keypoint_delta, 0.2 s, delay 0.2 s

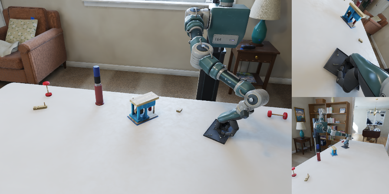R 360 662 785, 10 99 -13, -82 15 55, 0, tips 18 40 106, 19 54 108, 7 43 73, -10 40 65, -21 39 59. Base. Camera 662, 1 51 86, 100 -1 0

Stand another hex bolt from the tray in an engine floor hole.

R500501500500499500500499500t500501500i500499499m500500497r500501497l500500498 B500500500
